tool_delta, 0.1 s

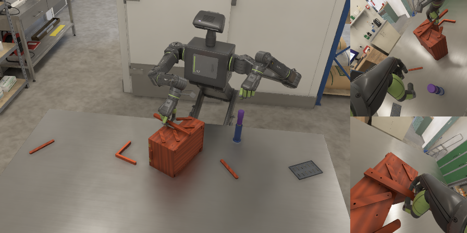R -15 1129 1438, 2 100 -2, -62 0 -79, 8, tips 17 31 106, 18 63 107, 6 45 63, -10 43 56, -22 42 50. L 377 1012 1518, 0 100 0, 62 0 78, 19, tips 17 -23 107, 17 -71 108, 7 -44 74, -10 -40 66, -22 -39 59. Base. Camera 2090, 1 60 80, 100 -1 0

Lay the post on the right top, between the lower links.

R501499506500503502492t500507497i501491496m500500500r500499500l500500500 L500500500500500500500t499500500i500500500m500500500r500500499l500500500 B500500500
